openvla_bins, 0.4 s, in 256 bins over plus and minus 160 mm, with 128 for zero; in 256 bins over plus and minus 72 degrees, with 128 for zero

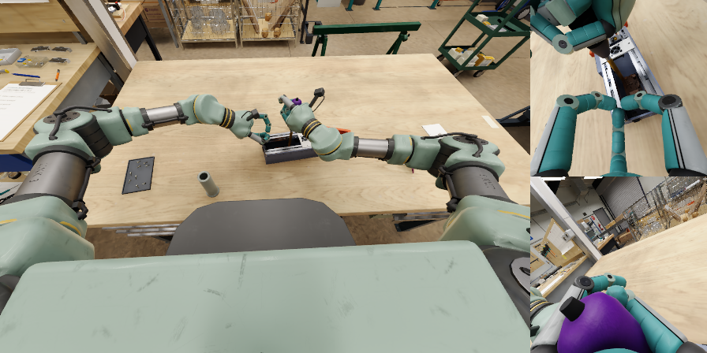R 52 -262 602, -54 -73 43, 39 24 89, 12, tips 0 3 136, -13 -8 57, 20 -13 86. L 11 -154 646, 80 17 58, 22 81 -54, 8, tips 0 12 133, 10 -6 132, -10 -6 132. Base. Camera 581, 0 -49 -87

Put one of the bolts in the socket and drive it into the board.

128 128 128 128 128 128 0 128 128 128 128 128 128 128 128 128 128 128 128 128 128 128 14 128 128 128 128 128 128 128 128 128 128 128 128
